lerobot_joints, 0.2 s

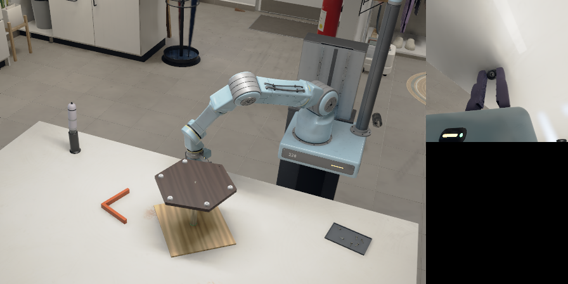R joints 33 67 -35 103 55 49 -15, 339 -402 22, 5 11 -99, 94 -34 1, 18. Torso joints 586. Base. Camera 1855 178 1266, -79 -27 -56, -36 93 6
{"j1.pos": 32.7, "j2.pos": 66.7, "j3.pos": -35.5, "j4.pos": 103.2, "j5.pos": 55.2, "j6.pos": 49.0, "j7.pos": -15.4, "grip.pos": 25, "t1.pos": 585.7, "forward.pos": 0.0, "left.pos": 0.0, "turn_left.pos": 0.0}

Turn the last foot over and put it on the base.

{"j1.pos": 25.9, "j2.pos": 66.5, "j3.pos": -37.4, "j4.pos": 108.7, "j5.pos": 68.3, "j6.pos": 34.1, "j7.pos": -15.8, "grip.pos": 19, "t1.pos": 585.7, "forward.pos": 0.0, "left.pos": 0.0, "turn_left.pos": 0.0}
